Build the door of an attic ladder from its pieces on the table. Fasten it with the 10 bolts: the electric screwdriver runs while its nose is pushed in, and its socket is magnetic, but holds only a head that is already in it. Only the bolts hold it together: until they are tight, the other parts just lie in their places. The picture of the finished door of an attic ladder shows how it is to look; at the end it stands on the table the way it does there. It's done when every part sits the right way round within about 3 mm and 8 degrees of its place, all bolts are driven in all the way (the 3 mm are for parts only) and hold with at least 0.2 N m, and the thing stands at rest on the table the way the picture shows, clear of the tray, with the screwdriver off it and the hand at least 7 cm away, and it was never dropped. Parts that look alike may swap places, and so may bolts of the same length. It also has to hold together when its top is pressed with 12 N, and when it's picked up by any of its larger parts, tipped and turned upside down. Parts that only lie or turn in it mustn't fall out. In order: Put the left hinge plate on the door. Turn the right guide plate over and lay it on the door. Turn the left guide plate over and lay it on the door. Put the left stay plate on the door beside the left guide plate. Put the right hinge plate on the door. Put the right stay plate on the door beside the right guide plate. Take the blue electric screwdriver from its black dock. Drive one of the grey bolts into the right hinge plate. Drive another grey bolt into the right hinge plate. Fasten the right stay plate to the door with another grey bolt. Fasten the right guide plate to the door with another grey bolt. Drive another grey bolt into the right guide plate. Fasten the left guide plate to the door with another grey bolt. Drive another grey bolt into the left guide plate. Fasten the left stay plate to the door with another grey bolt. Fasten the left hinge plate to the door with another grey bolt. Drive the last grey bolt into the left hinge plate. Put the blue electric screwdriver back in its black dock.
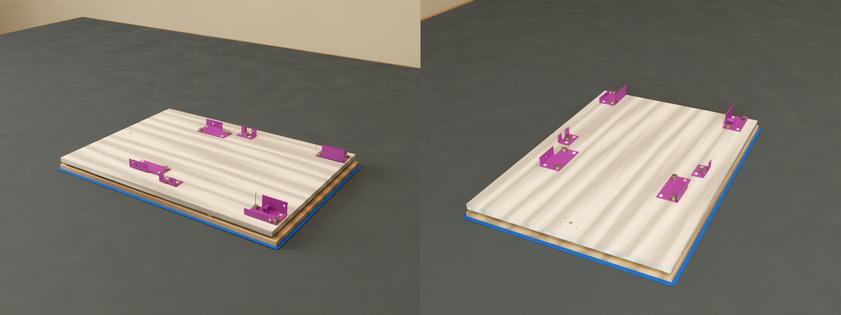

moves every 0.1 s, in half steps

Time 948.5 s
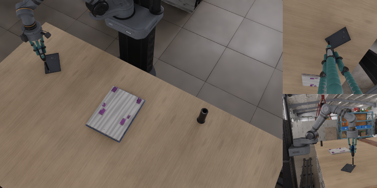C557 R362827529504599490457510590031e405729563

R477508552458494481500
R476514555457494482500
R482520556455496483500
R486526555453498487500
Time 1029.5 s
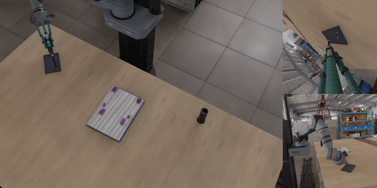C557 R364844558529554421472584547031e376755616

R504534522468504501500
R504526515478502501500
R502516506
R501508502497500500500
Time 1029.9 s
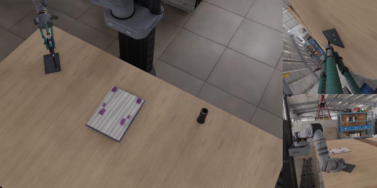C557 R365850561527539412472591532031e371769624

hold
hold
R500498500
hold
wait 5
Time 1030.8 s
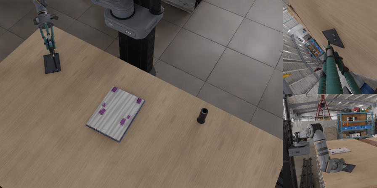C557 R365850561528539412473591532031e371769624

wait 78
R502500499
R500502497
R502504496
R502504496
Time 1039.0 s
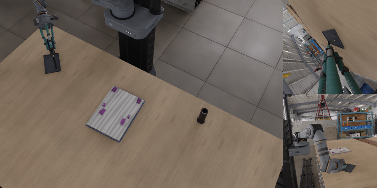C557 R365851560528539412473591532030e371770623

R502504496
R502502496
R502502496
R502500493
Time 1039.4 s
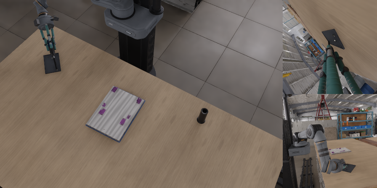C557 R366851559528538412473591531030e371770623

R502500493500502497500
R501498494504502495500
R502498496504504492500
R502498496503504490500
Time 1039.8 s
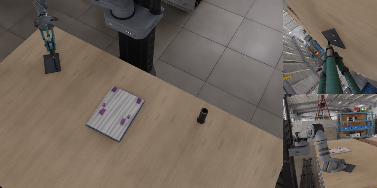C557 R366851558527539412478592533030e371769622

R502500499503506488500
R500500497503506488500
R500500497503504490500
R500500497502502493500
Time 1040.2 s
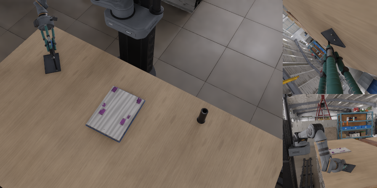C557 R366851558527539412486592536030e371769622

hold
hold
hold
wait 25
R500498497
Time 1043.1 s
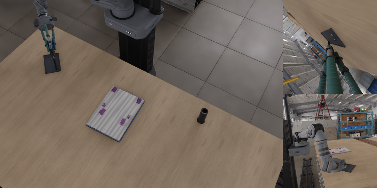C557 R366851558527539412487592537030e371769622

R500496497
R502490496
R504482495
R508474491500498497500
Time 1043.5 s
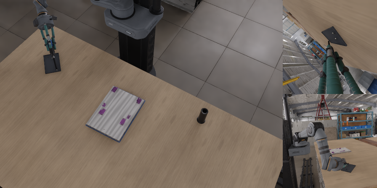C557 R366849558527540412487592537030e371767621

R517468480508492494500
R528462464516486491500
R542458446523480488500
R551456435528476484500
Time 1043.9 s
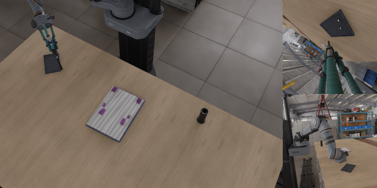C557 R374840549541549423489586549031e374756611

R555458427531474482500
R558460424532474483500e530466403
R558462424533476488500
R561462427534480492500
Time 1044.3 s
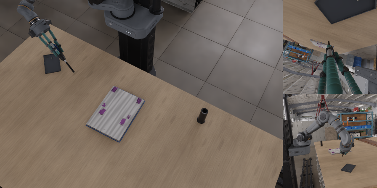C557 R386832532559561447486572568031e381747589

R561462427537482500500
R561462427538484504500
R562464429540486507500
R563468431540486510500
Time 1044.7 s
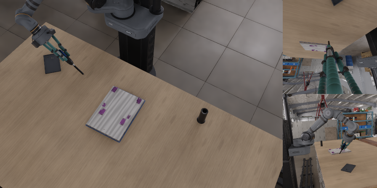C557 R400824517561576476474547584031e394739568

R562474429534490515500
R562478426530494520500
R563480428526496525500
R564482425523498528500
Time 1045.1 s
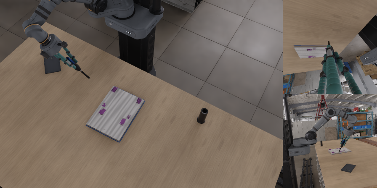C557 R414819501547588498464521591031e409735549

R565488427519500528500
R568492427514500529500
R572496429509502528500
R576498431503504528500
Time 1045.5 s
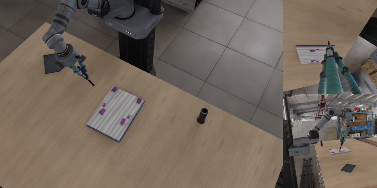C557 R429818485526596508462503593030e427734535

R574502432498506527500e570500467
R575506434492508526500
R573510438491506524500
R570512440491506522500
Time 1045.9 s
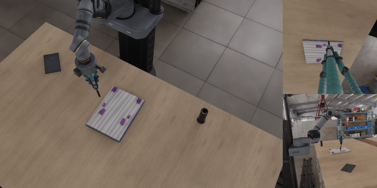C557 R446820470507600502466500594030e443734527

R557514450493506518500
R539516466495504514500
R520514483
R510510493498500501500
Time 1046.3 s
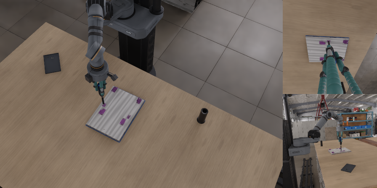C557 R453823463498600499469500595030e452736522

hold
hold
hold
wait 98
R500500500
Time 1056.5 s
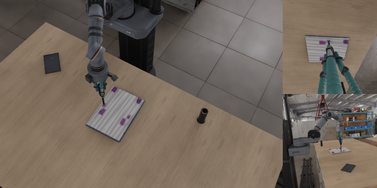C557 R453824463499600499469500595030e452736521

R500502500
R501506502
R501506502
R501504502
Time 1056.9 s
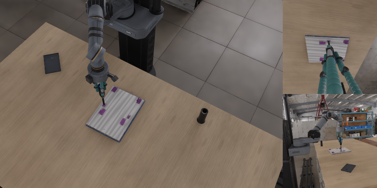C557 R453825463499600499469500595030e452737521

R500504500
hold
hold
hold
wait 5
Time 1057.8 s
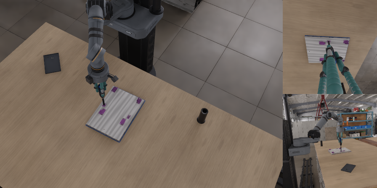C557 R453826463499600499469500595030e452737521

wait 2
R501500502
R501502502
R500506500
R500508500
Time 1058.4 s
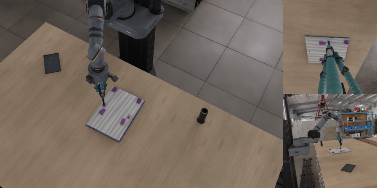C557 R454826464498600499469500595030e452737521

R500510500
R500510500
hold
hold
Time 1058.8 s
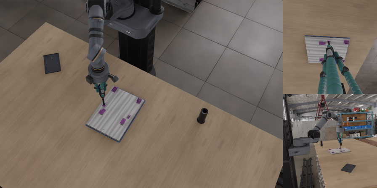C557 R454827464498600499469500595030e452737521

R500508500
hold
hold
hold
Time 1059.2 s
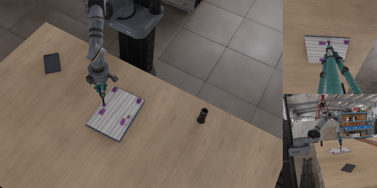C557 R454827464498600499469500595030e452737521

R500508500
hold
hold
R500508500
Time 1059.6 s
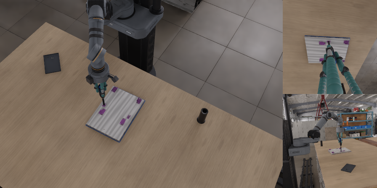C557 R454827464498600499469500595030e452737521

hold
hold
R500508500
hold
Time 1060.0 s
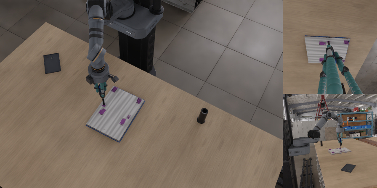C557 R454827464498600499469500595030e452737521

hold
R500508500
hold
hold
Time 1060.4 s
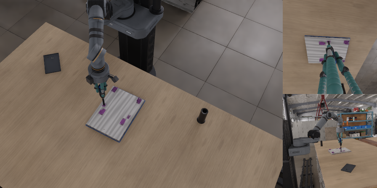C557 R454827464498600499469500595030e452737521

R500508500
hold
hold
R500508500
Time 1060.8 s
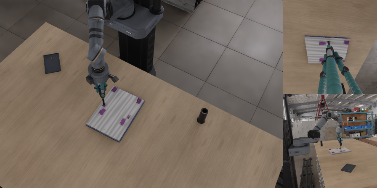C557 R454827464498600499469500595030e452737521

hold
hold
R500510500
hold
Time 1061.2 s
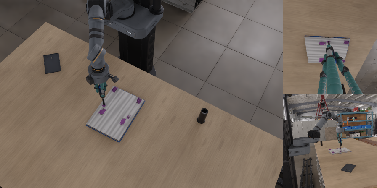C557 R454827464498600499469500595030e452737521

hold
hold
hold
hold
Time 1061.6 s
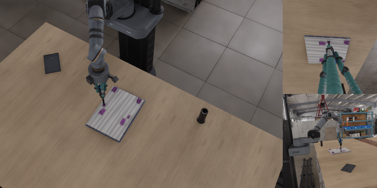C557 R454828464498600499469500595030e452737521

hold
hold
hold
hold
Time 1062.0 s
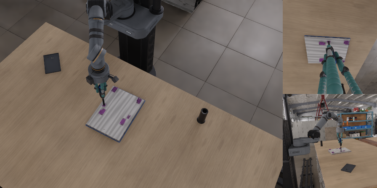C557 R454828464498600499468500595030e452737521

hold
hold
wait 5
R500500500
R500490500
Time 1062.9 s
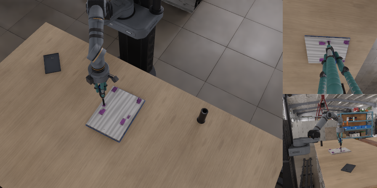C557 R454827464498600499469500595030e452737521

R500474500
R498456501
R500454503
R500466500
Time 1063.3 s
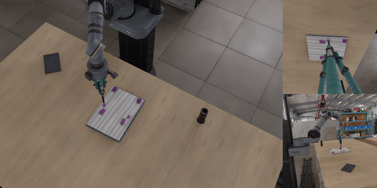C557 R454819464499600499469501595030e453735522

R499482498
hold
hold
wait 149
R500498503
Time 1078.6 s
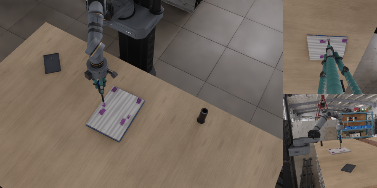C557 R453818464499600499469500595030e453734523

R492498509
R480496520500502500500
R463494538500506500500
R448492551500508500500
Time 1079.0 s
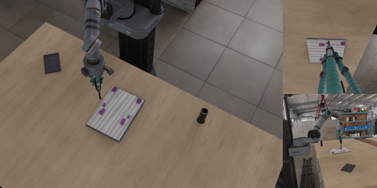C557 R448817469498600499471500596030e450732527

R438490561502510499500
R432488566502512499500
R429486568502514499500
R430484570502516499500
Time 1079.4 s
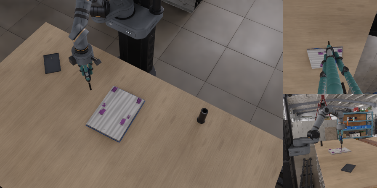C557 R434815482499600499479501598030e441726540

R430484570502514499500
R430486570502514499500
R430486570503514500500
R429488568503514500500
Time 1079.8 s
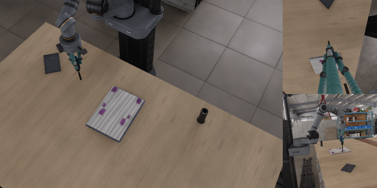C557 R417812499500600500491500600030e434722552

R430494567502514499500e467496552
R431500569500514500500
R430506570501514502500
R431512569501514502500
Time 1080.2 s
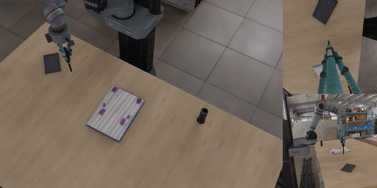C557 R401813514500600500502500600030e428721564

R431516569501514502500
R431516571500512500500
R431514571500512500500
R431516569501512502500
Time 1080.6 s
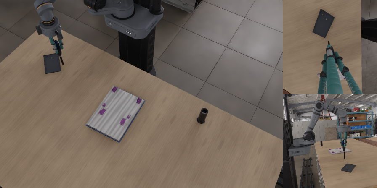C557 R386817530500600500512500599030e422721572

R430518567501514502500
R432520566501514502500
R433520567501512502500
R438518564500510503500
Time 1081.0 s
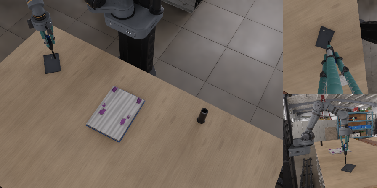C557 R373821543499600500521500598030e414722578

R448520551500510503500
R463518538501508502500
R480514520
R492510509500502500500
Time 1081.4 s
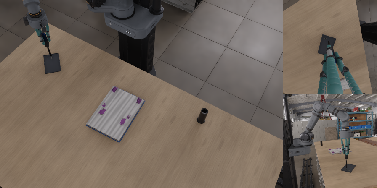C557 R364825551499600500526500597030e409724581

R498504504
hold
R500498500
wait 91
R502500499
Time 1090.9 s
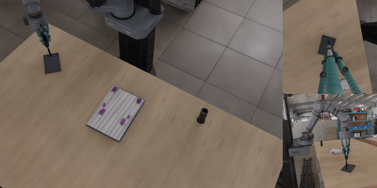C557 R364826552499600500526500596030e408725581

R503502498
R504504495
R502508493
R502510493498500501500
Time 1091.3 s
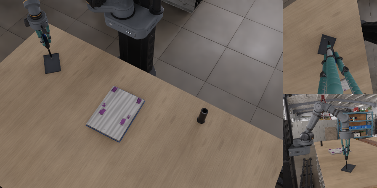C557 R365828551499600500526500596030e408725580

R502508496
R502506499
R503504498500506500500
R504502492500518500500
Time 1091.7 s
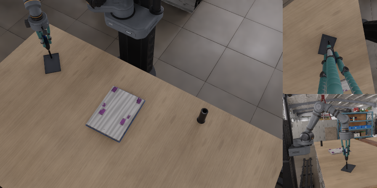C557 R365829550498600500530501595030e408725580

R506502481500538500500
R508502471500556500500e498506481
R509502466500568500500
R509502466500572500500
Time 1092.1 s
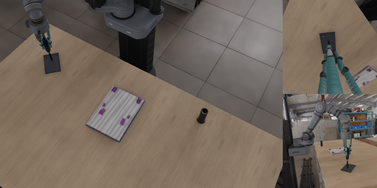C557 R367829544499600501568500573030e408726576

R508502464500572500500
R508502464500572500500
R511502464498574501500
R511502464498574501500
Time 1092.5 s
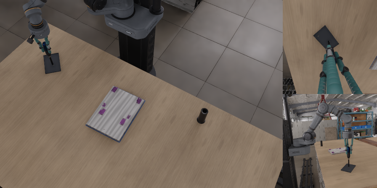C557 R369829536499600502597500526030e409726569

R509502466500572500500
R508502464500572500500
R509502466500572500500
R509502468498566501500
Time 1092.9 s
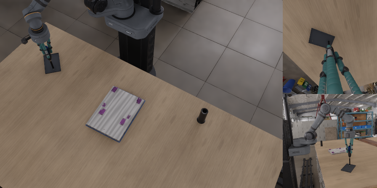C557 R371829529500600502596500472030e410727562

R505500476498548501500
R505496486499528498500
R505490496499512498500
R506486501
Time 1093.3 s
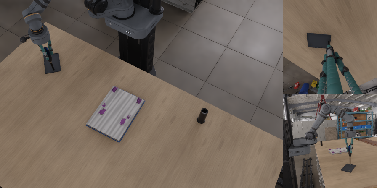C557 R372828526501600501589500454030e410728560

R508486504
R507490502
hold
hold
hold
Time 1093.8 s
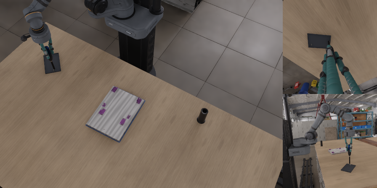C557 R373826527501600501589500455030e412726561

hold
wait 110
R500498503499500498500
R494498509494502495500
R487500520486504491500
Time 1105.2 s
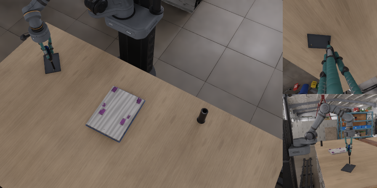C557 R373826527503600500589498454030e411727562

R478502531478506484500
R473504540472508479500
R471510544465508476500
R473514548463510478500e442522583
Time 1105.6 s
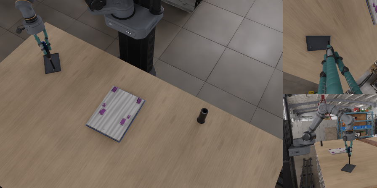C557 R367829536518595476583472453030e401729575

R477516550463512480500
R484520549461512482500
R487526547461512484500
R490528547462514486500
